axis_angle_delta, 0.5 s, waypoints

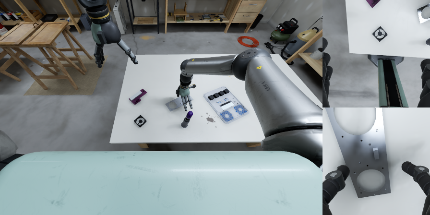R 594 -159 67, -6 -3 -100, -90 -43 6, 75, tips 0 -49 145, 23 102 130, 0 45 146, -23 101 130. L 528 188 467, 0 0 -100, 0 -100 0, 126, tips 0 76 145, 23 -74 147, 0 -74 147, -23 -74 147. Base. Head 0 60. Camera 123 0 770, 49 0 -87, 0 -100 0

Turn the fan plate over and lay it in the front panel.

right position: -0.1 -0.3 -1.0; rotation: 0.25 -0.23 0.94 1.5; gripper: 6.3; thumb: 0.0 0.9 -0.8; index: 0.0 0.1 0.0; middle: 0.0 -0.7 -0.8; ring: 0.0 0.2 -0.2
left position: 0.0 0.0 0.0
base: 0.0 0.0 0.0
